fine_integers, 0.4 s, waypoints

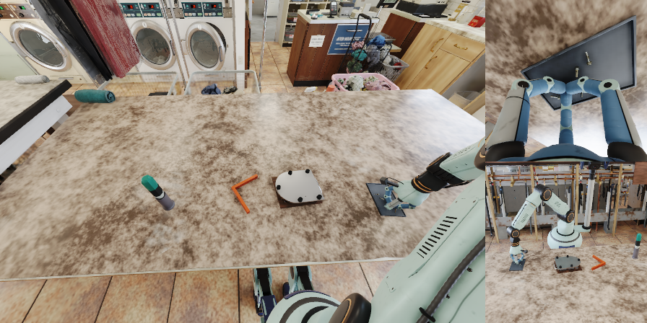R 304 -408 6, -1 1 -100, 48 -88 -1, 0, tips 0 -9 132, 7 4 131, -7 4 133. Base. Camera 57 207 639, 62 -3 -78, -4 -100 0
30419,-40774,594,-30302,-7820,39,1,0,-861,13216,672,364,13145,-661,408,13253,0,0,0

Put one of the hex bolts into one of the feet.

31128,-40751,603,-30606,-6534,44,2,0,-643,13118,542,274,13067,-377,242,13061,-2,-20,0
